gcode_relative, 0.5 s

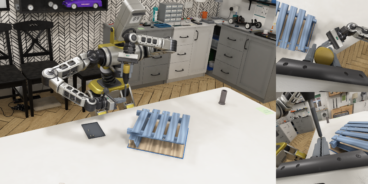R 360 -175 155, 4 100 -7, 100 -4 0, 2. L 365 -172 308, 31 -31 -90, -71 -70 -1, 36. Base. Camera 1645 -1066 944, -72 55 -42, 58 81 7

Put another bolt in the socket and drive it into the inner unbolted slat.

T1 G91 G1 X0.0 Y0.0 Z0.0 A0.0 B0.0 C0.0 S0.0
T2 G91 G1 X0.5 Y-0.4 Z-5.8 A0.0 B0.0 C0.0 S26.3
